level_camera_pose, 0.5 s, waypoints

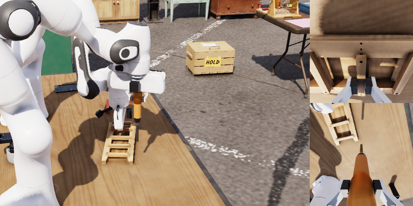R -49 644 1383, 0 100 1, 97 0 -22, 34. L -131 895 1618, 6 100 -1, 0 1 100, 10. Camera 940, 1 43 90, 100 -2 0
R488661596500600501597500478034 L467724654506600499500501600010

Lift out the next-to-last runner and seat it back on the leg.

R488661596500600501597501478000 L467725654511599499501500600006
